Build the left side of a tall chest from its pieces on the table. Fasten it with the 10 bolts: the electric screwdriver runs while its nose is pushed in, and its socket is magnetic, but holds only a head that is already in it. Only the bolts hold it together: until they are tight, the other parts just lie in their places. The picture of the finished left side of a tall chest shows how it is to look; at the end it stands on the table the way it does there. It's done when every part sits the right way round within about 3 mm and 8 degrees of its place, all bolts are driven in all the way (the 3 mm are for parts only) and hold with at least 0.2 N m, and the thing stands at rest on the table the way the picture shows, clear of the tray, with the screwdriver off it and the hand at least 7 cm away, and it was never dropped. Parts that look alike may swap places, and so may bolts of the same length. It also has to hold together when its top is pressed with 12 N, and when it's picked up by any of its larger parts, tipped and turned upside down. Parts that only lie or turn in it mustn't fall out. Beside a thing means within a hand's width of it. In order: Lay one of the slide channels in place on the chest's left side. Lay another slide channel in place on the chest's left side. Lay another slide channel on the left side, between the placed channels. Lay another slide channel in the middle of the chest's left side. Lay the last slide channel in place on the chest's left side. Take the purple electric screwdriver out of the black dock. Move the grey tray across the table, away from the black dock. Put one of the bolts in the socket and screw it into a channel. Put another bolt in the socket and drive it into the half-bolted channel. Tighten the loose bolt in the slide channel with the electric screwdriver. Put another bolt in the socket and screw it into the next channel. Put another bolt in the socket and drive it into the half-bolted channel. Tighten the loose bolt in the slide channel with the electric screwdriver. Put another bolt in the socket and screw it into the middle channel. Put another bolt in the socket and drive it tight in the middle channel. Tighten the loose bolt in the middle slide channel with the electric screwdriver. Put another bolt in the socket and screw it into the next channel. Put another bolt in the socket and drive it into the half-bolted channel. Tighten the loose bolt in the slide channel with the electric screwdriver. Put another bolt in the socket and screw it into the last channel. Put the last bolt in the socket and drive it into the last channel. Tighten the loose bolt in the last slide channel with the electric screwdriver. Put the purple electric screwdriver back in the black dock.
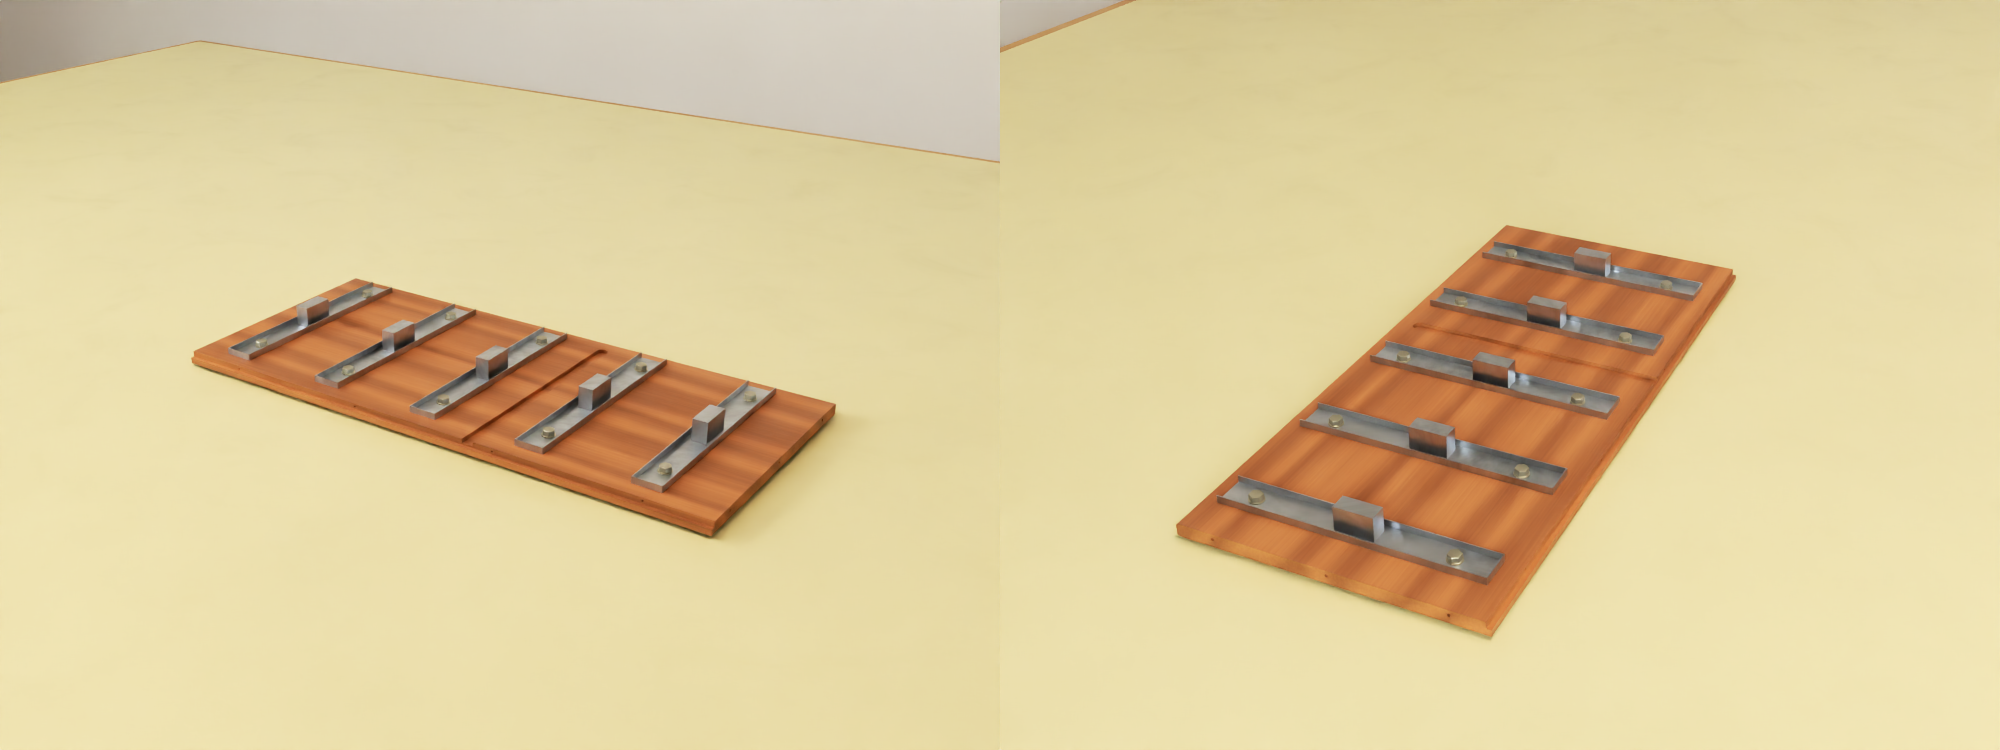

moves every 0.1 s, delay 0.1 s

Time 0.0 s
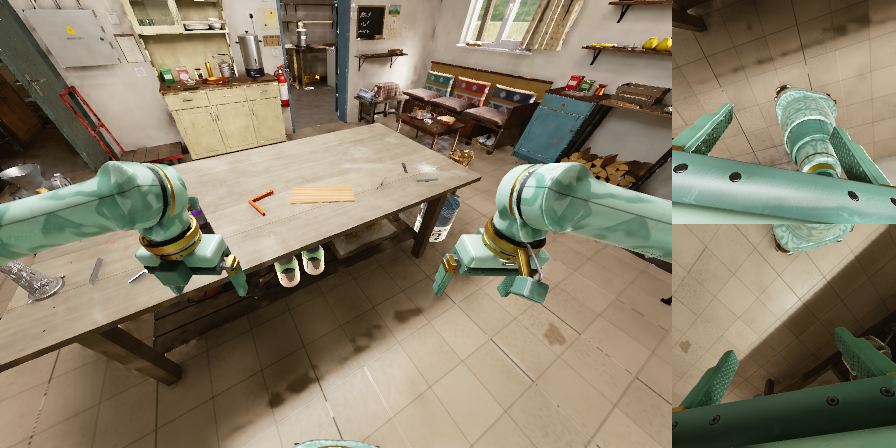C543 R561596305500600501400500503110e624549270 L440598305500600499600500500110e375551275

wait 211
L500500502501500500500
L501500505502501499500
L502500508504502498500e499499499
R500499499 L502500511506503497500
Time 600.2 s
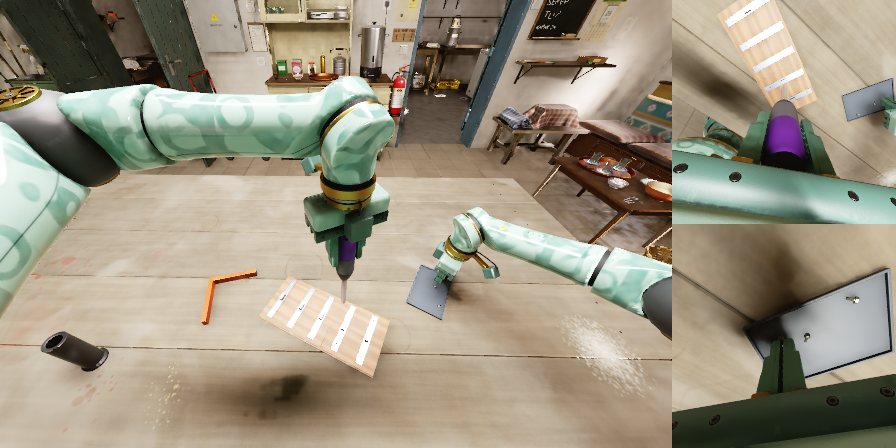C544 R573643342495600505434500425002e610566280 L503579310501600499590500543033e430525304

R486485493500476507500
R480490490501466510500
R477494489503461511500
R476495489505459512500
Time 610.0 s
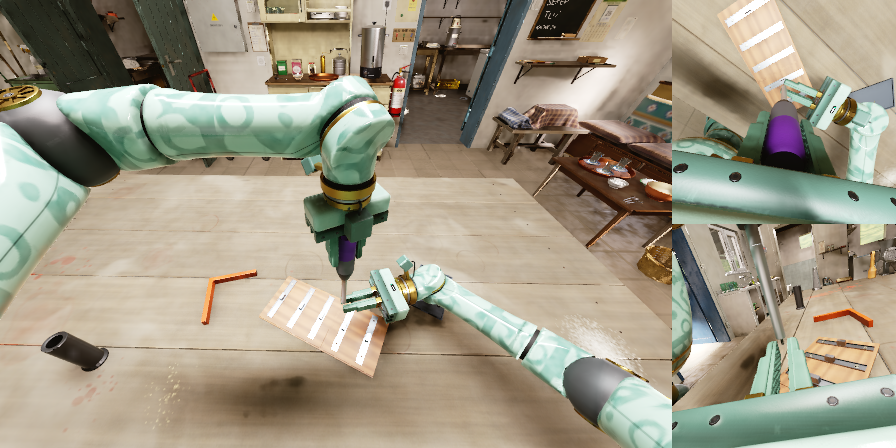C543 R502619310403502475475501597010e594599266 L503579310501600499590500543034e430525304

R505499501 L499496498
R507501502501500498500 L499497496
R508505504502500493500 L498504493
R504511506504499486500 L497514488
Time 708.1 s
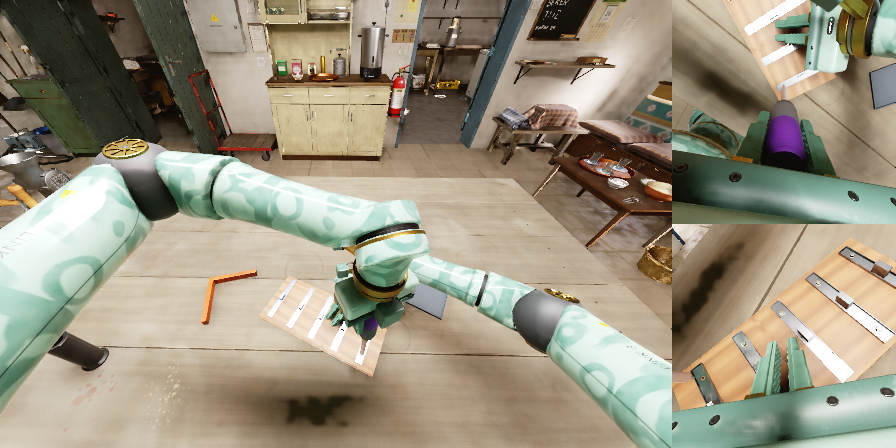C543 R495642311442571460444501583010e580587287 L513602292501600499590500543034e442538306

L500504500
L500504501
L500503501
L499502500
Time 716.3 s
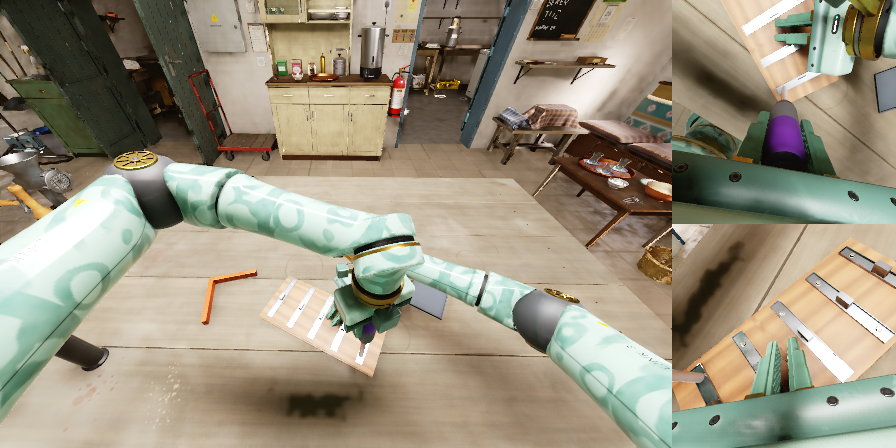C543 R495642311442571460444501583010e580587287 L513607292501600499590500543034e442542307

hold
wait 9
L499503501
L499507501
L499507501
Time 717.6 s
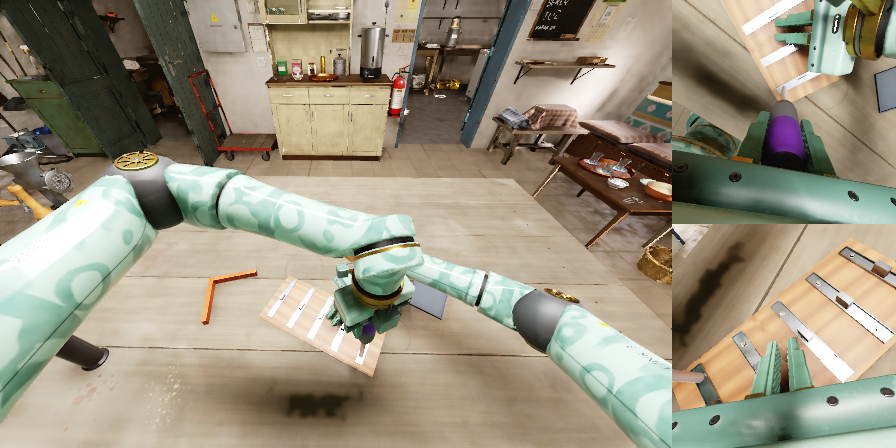C543 R495642311442571460444501583010e580587287 L513607292501600499590500543034e442542307

hold
hold
hold
hold
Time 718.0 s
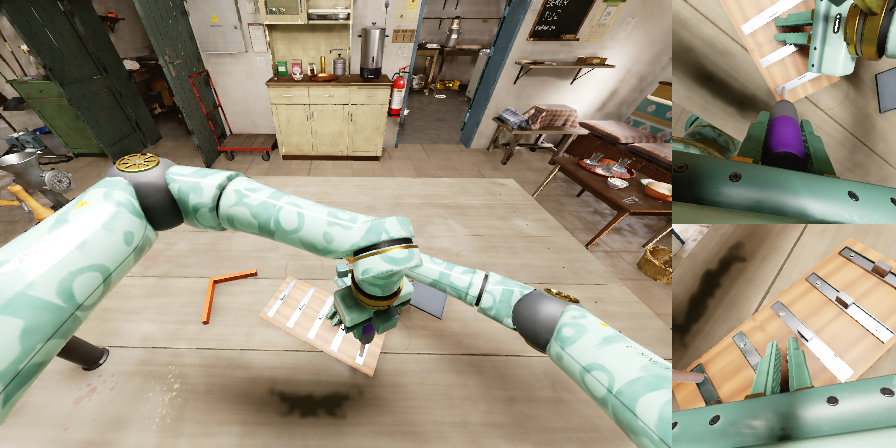C543 R495642311442571460444501583010e580587287 L513608292501600499590500543034e442543307

hold
hold
L500504500
hold
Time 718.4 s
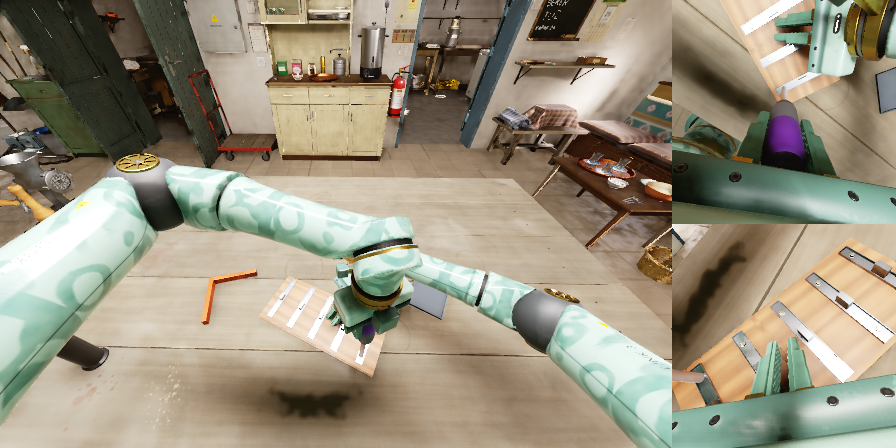C543 R495642311442571460444501583010e580587287 L513608292501600499590500543034e442543307

hold
hold
L499504501
hold
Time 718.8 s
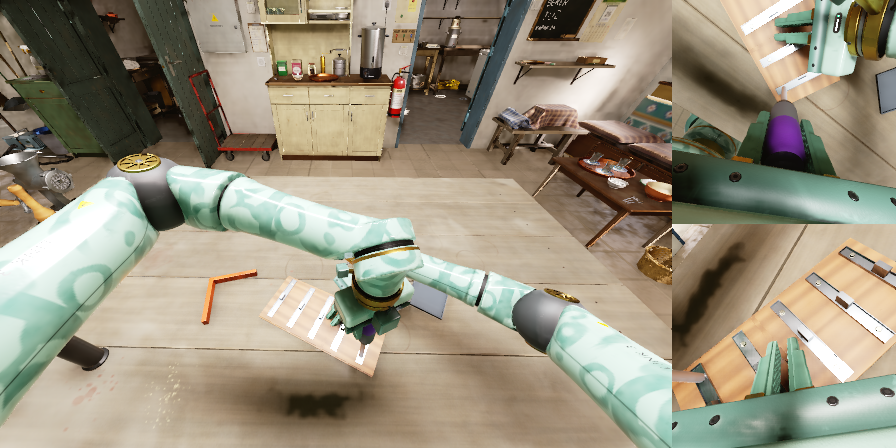C543 R495642311442571460444501583010e580587287 L513608292500600499590500543034e442543307

L500504501
hold
hold
hold
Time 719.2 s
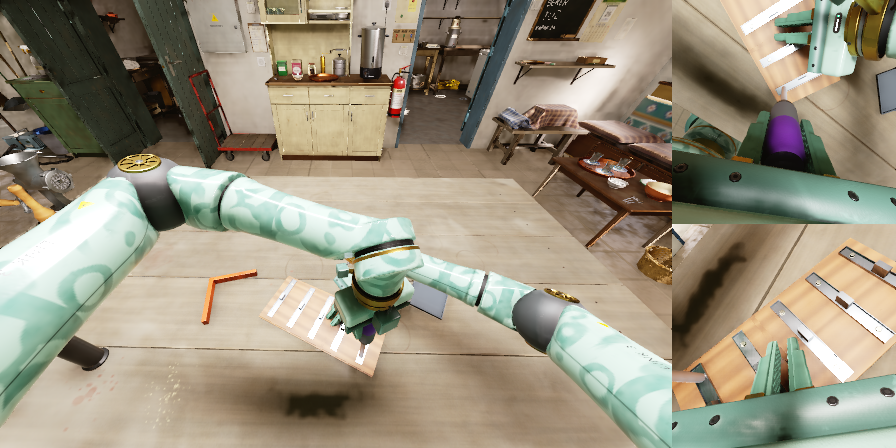C543 R495642311442571460444501583010e580587287 L513608292500600499590500543034e442543307

hold
L499504500
hold
hold
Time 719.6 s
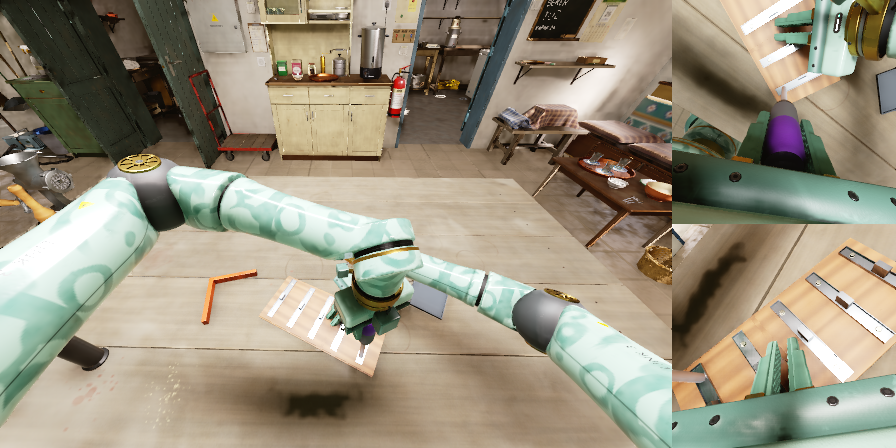C543 R495642311442571460444501583010e580587287 L513608292501600499590500543034e442543307

hold
hold
hold
hold
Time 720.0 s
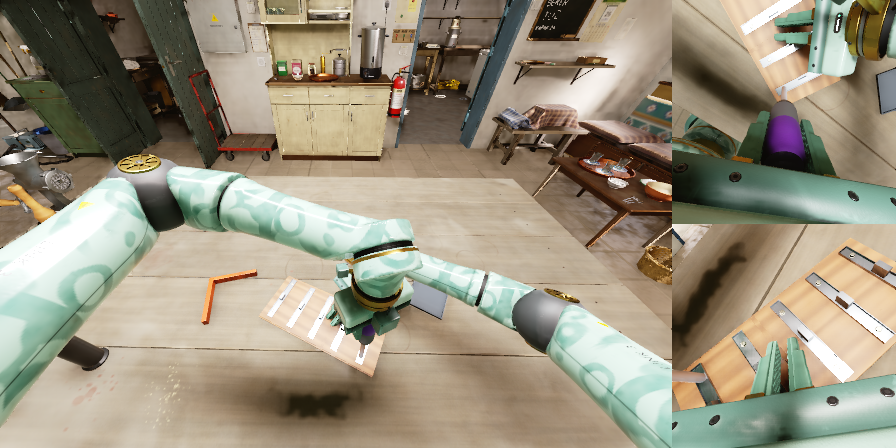C543 R495642311442571460444501583010e580587287 L513608292501600499590500543034e442543307

hold
L500504501
hold
hold
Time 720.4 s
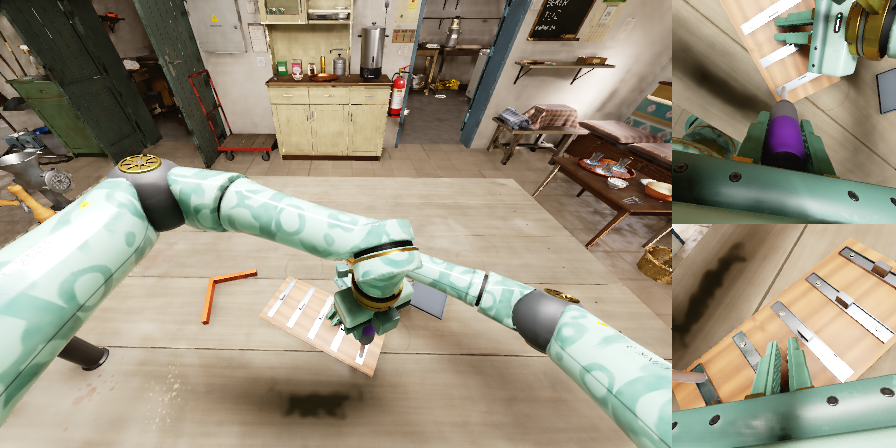C543 R495642311442571460444501583010e580587287 L513608292500600499590500543034e442543307

hold
L499503500
hold
hold
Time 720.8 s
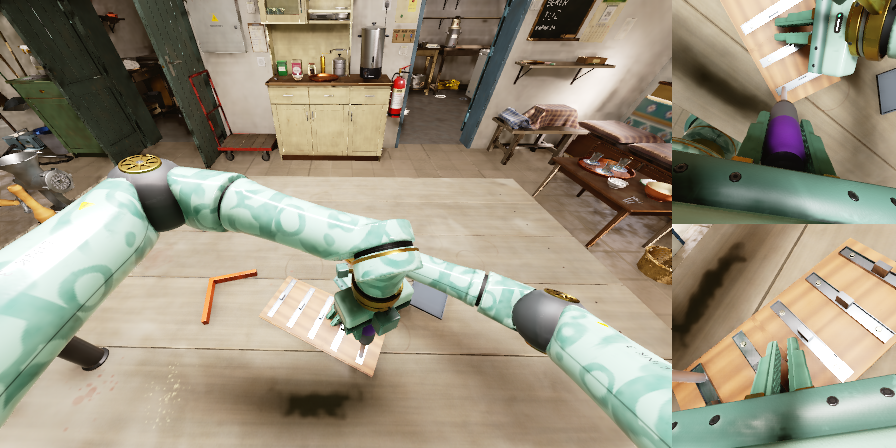C543 R495642311442571460444501583010e580587287 L513608292501600499590500543034e442543307

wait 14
L500496501
L500487501
L500482500
L500478500
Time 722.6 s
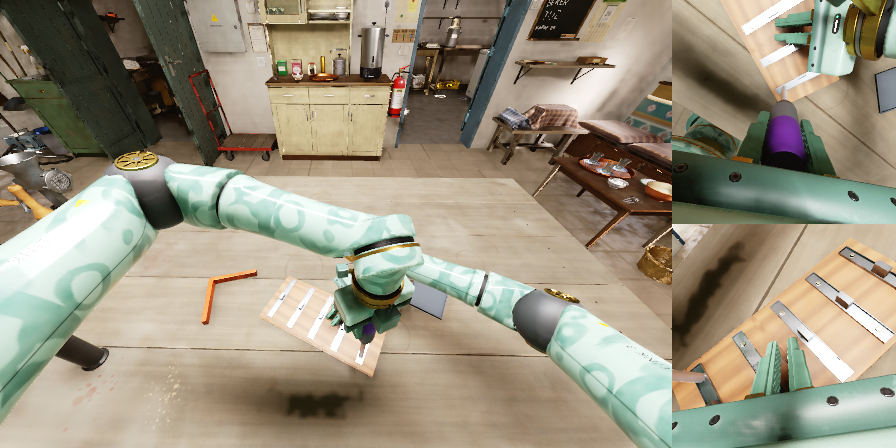C543 R495642311442571460444501583010e580587287 L513606292500600499590500543034e442541306

L500484500
hold
hold
hold
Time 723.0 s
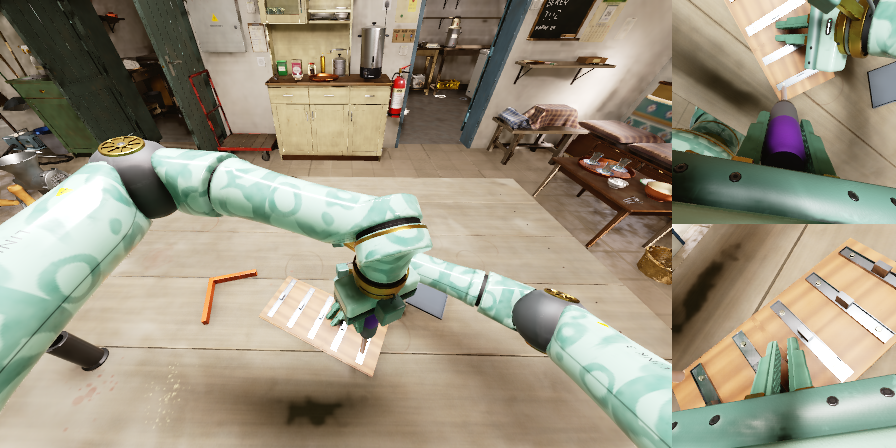C543 R495642311442571460444501583010e580587287 L513600292501600499590500543034e442537306

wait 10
R499505500 L500498500
R499502500 L500496500
R500497500 L500493501
R502489505501496500500 L502491505
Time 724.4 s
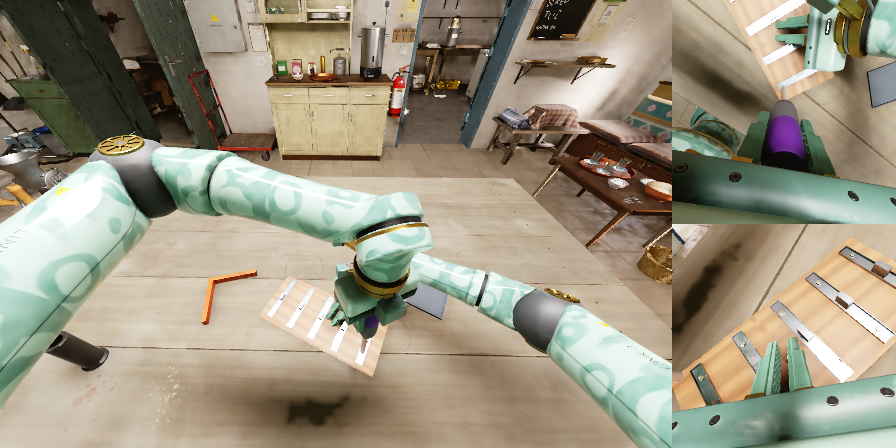C543 R495642311443571460444501583010e580587287 L513599291501600499590500543034e442537306

R504482511501491500500 L506490511
R508485518501486500500 L510494520
R511493522500483500500 L514500527
R509501518500486500500 L516504532
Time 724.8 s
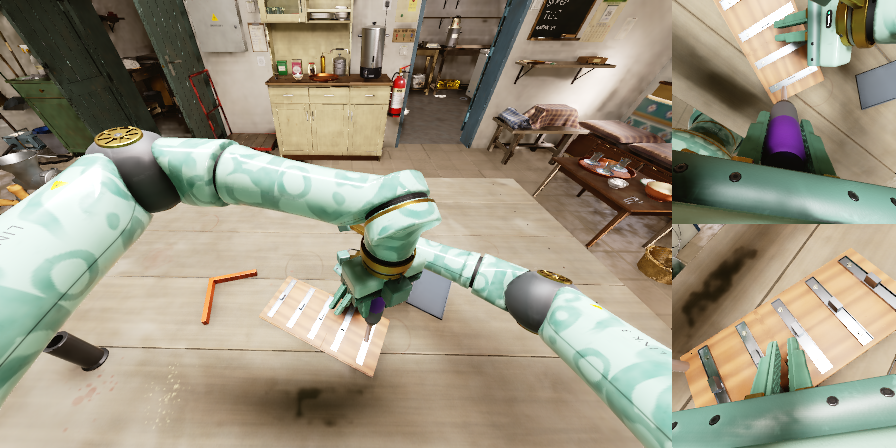C543 R498637317449572453432500573010e577581291 L516597298500600499590500543034e443535306

R505508510500492500500 L516506533
R502512503 L513508527
R501513500 L509509518
R500511499 L504508509
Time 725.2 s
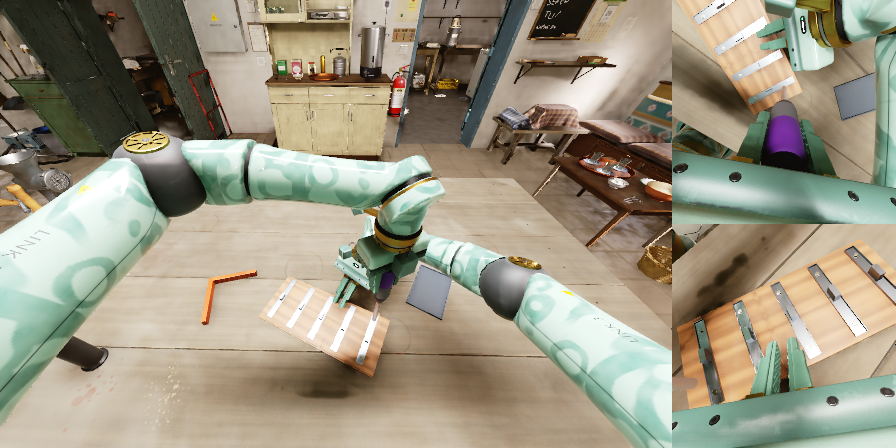C544 R500640321454571447425501566010e566578295 L522600310500600498590500543034e450536305

R500507499 L500506503
R500504499
R500505499
L500499500
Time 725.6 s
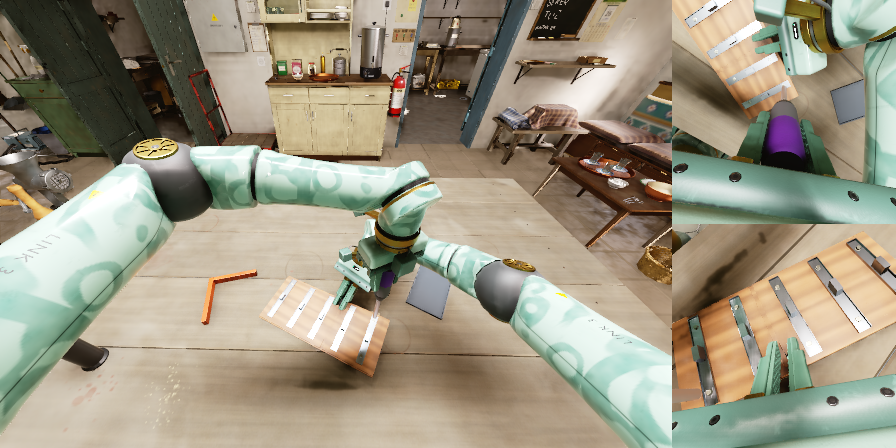C543 R500642321454571447425500566010e565579295 L523602312501600499590500543034e451537305

hold
hold
hold
L500499500
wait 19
L500500500
L500502500
L499504499
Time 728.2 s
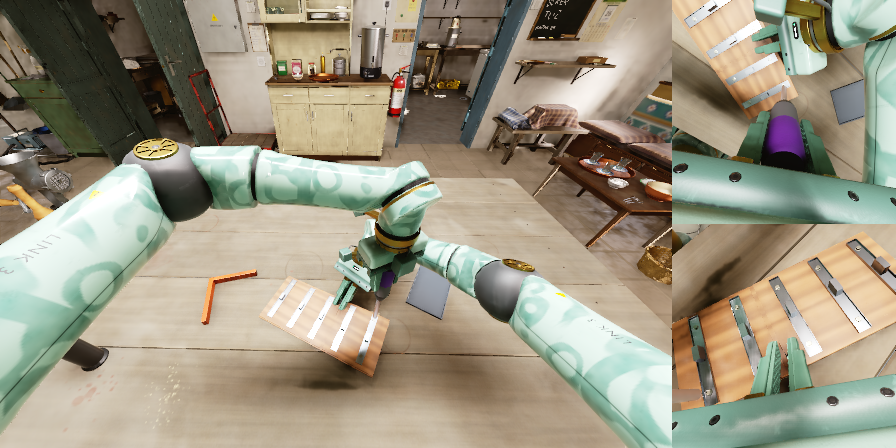C543 R500642321454571447425500566010e565579295 L523602312501600499590500543034e451538305

L499506499
L499506499
L499505500
L499505500
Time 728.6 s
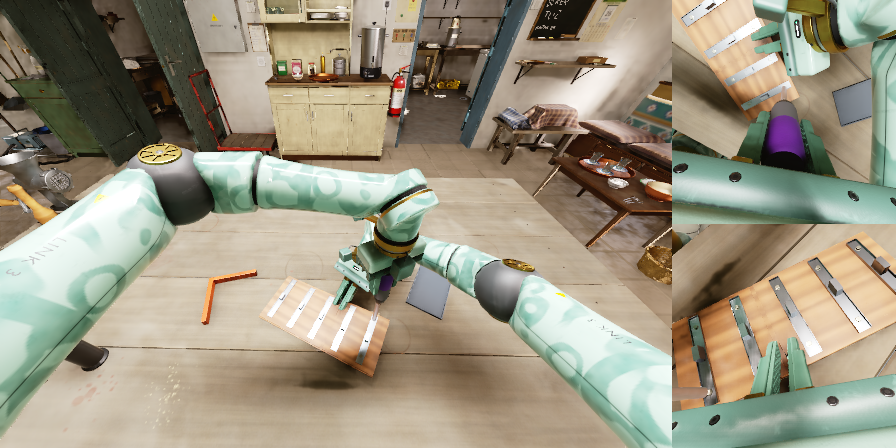C543 R500642321454571447425500566010e565579295 L523605312501600499590500543034e451539305

L499506500e499508500
L500506500
L500506500
L500506501
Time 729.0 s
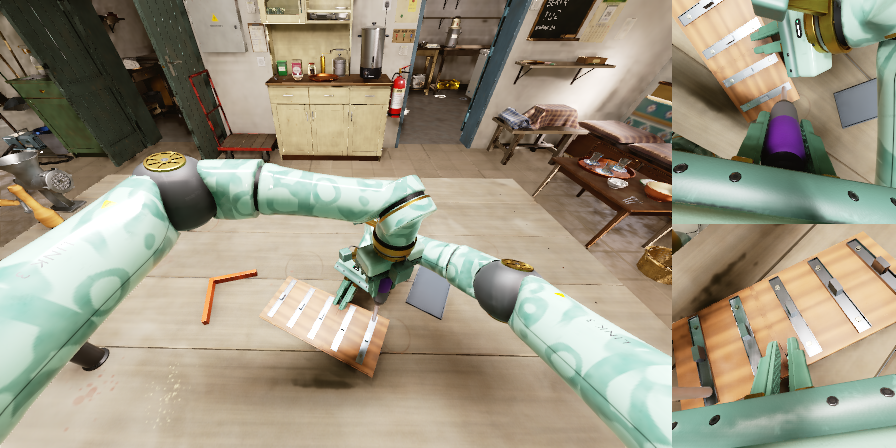C543 R500643321454571447425500566010e564579295 L522607312501600499590500543034e450542306

hold
hold
L499503500
hold
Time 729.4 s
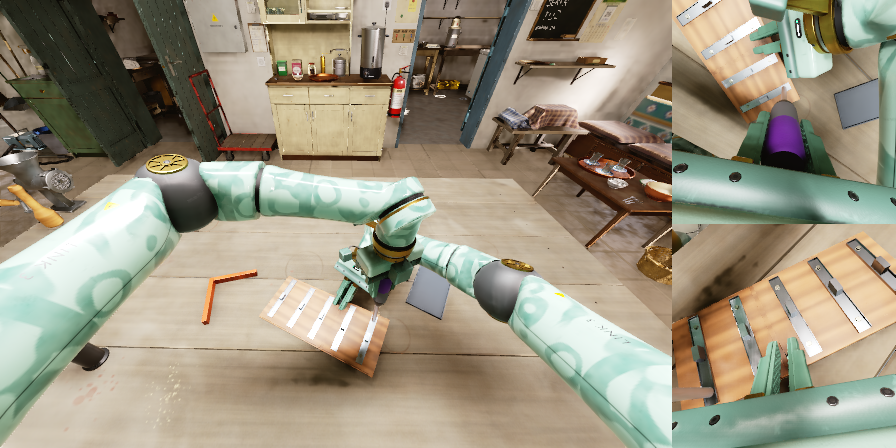C543 R500642321454571447425500566010e564579295 L523608312501600499590500543034e451542306

hold
L500504500
hold
hold
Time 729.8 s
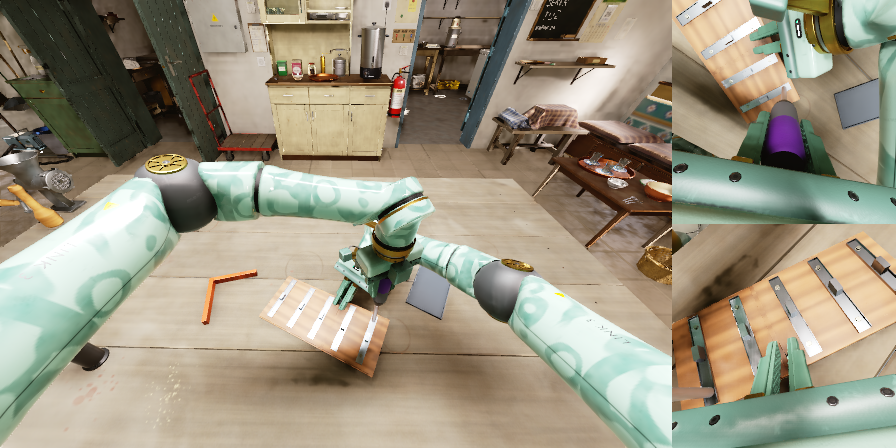C543 R500642321454571447425500566010e564579295 L522608312501600499590500543034e451542306

hold
hold
hold
L499504500
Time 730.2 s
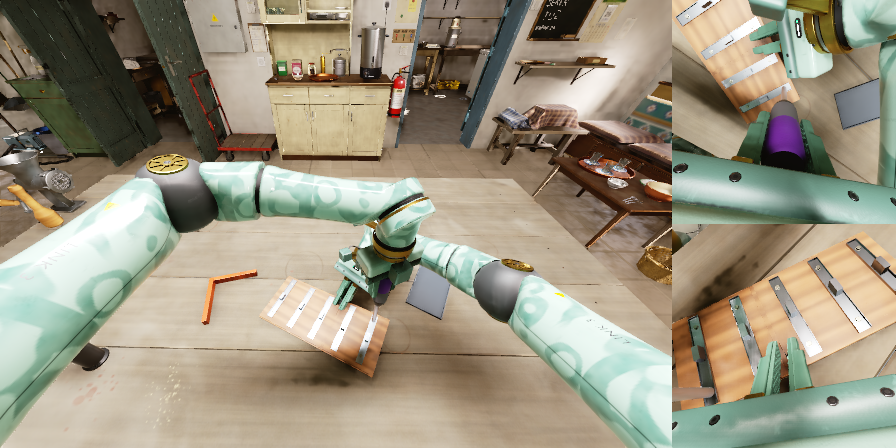C543 R500642321454571447425500566010e564579295 L523608312501600499590500543034e451542306

hold
hold
hold
hold
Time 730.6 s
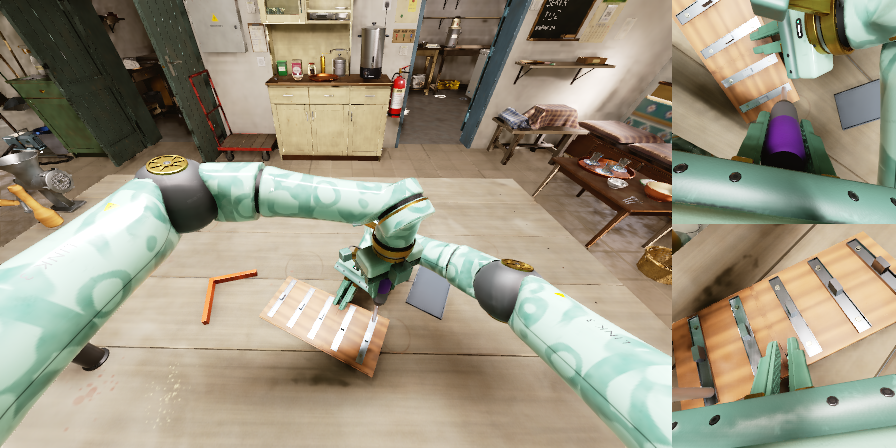C543 R500642321454571447425500566010e564579295 L522608312501600499590500544034e450543306

hold
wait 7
L499500500
L499492499
L499485499
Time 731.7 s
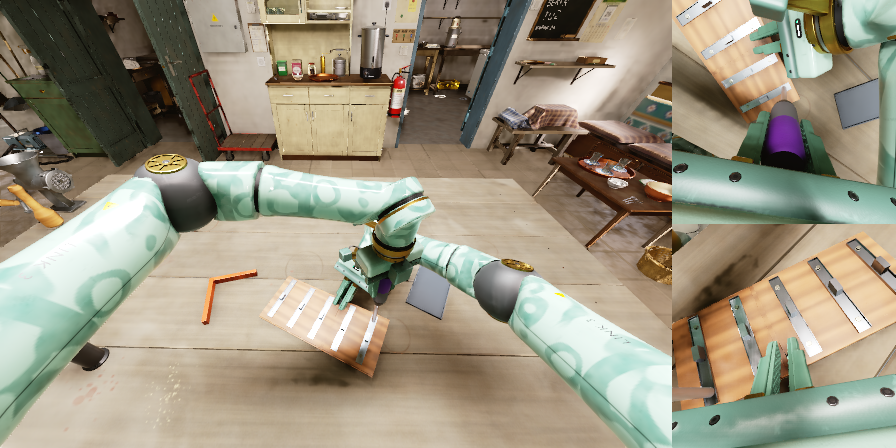C543 R500642321454571447425500566010e564579295 L522608312501600499590500543034e450542306

L500478500
L501479501
L500489500
L500497500
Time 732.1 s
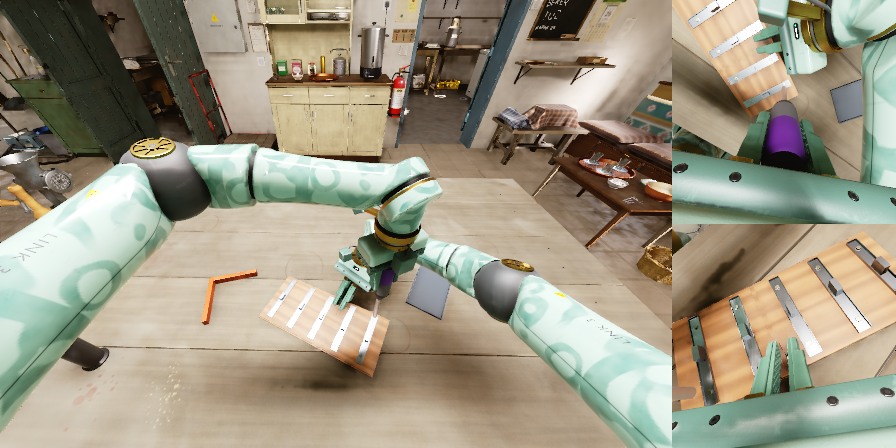C543 R500642321454571447425500566010e564579295 L522600312501600499590500543034e450537306

hold
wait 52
R501503499 L500497500
R501499499 L500492500
R503491498 L498487500500499500500
